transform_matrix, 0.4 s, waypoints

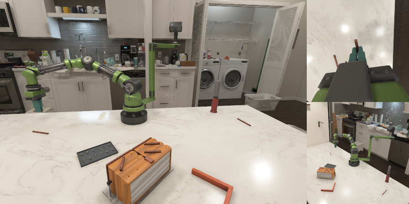R -420 -380 78, -1 -2 -100, -60 80 -1, 7. Camera 634 -599 417, -59 74 -33, 78 62 0
matrix: -0.801 -0.599 -0.014 -0.420 -0.598 0.801 -0.017 -0.380 0.021 -0.005 -1.000 0.078; gripper: 0.007

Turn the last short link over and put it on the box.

matrix: -0.751 -0.656 -0.073 -0.304 -0.652 0.755 -0.068 -0.346 0.100 -0.004 -0.995 0.138; gripper: 0.000
